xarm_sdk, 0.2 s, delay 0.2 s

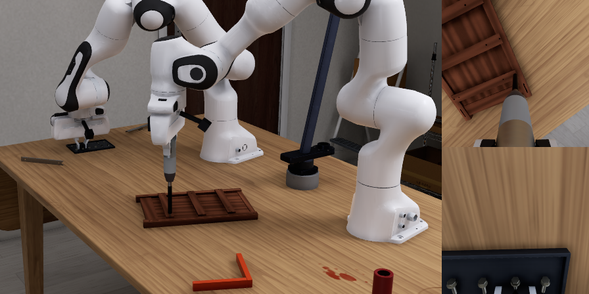R 433 -677 15, 0 0 -100, 99 -10 0, 2. L 492 37 214, 0 2 -100, 71 71 1, 32. Camera 1359 1529 774, -54 -78 -31, -83 56 2
right.set_servo_cartesian([432.7, -676.6, 15.0, 179.9, -0.2, 84.0])
right.set_gripper_position(19)
left.set_servo_cartesian([491.7, 36.8, 213.9, 179.4, -0.9, 134.9])
left.set_gripper_position(343)

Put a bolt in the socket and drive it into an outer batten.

right.set_servo_cartesian([432.5, -676.5, 14.2, 179.9, -0.3, 84.0])
right.set_gripper_position(0)
left.set_servo_cartesian([492.0, 37.7, 212.6, 179.5, -0.8, 134.9])
left.set_gripper_position(4)
